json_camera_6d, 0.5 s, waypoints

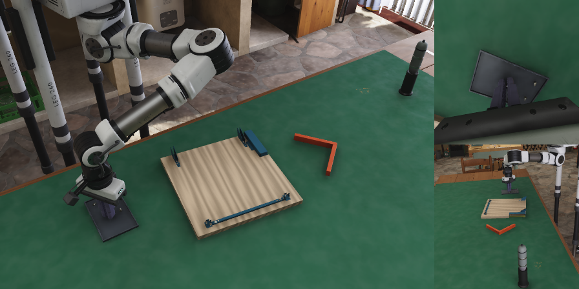R -283 176 1112, 0 74 67, -92 -26 29, 6. Base. Camera 896, 0 -74 -67
{"arm": {"position": [-0.283, 0.176, 1.112], "rotation": [-0.391, 0.618, -0.682, -0.921, -0.261, 0.291], "gripper": 0.006}, "base": [0.000, 0.000, 0.000]}

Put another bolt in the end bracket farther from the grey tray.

{"arm": {"position": [-0.283, 0.178, 1.114], "rotation": [-0.391, 0.618, -0.682, -0.920, -0.261, 0.291], "gripper": 0.013}, "base": [0.000, 0.000, 0.000]}
